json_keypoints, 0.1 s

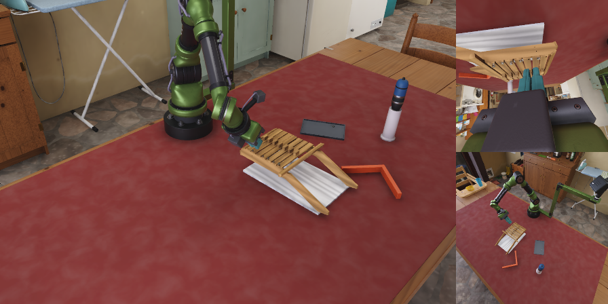R 350 -41 128, -9 63 -77, -99 -15 0, 6. Camera 985 -755 771, -59 56 -58, 69 72 1
{"arm": {"points": [361.4, -117.0, 220.5, 363.3, -39.3, 128.1, 337.5, -43.1, 128.1]}}

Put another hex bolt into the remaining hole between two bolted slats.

{"arm": {"points": [357.7, -137.5, 196.5, 362.7, -54.6, 109.3, 342.4, -55.9, 109.2]}}
